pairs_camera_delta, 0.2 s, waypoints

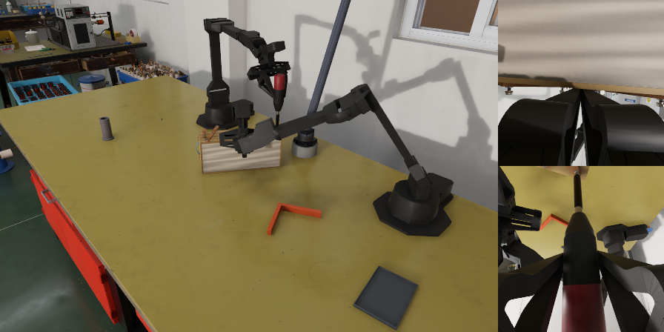R 100 -236 1176, 36 90 -22, 87 -24 43, 35. L -27 -105 1232, -8 -21 98, -100 5 -7, 0. Camera 664, 1 -86 -50

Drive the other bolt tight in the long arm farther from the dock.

R: position x=+0 y=+4 z=+2 rotation rx=-0.2 ry=-0.1 rz=+0.0 grip=-10 | L: position x=+0 y=+0 z=-1 rotation rx=-0.8 ry=-0.2 rz=-0.1
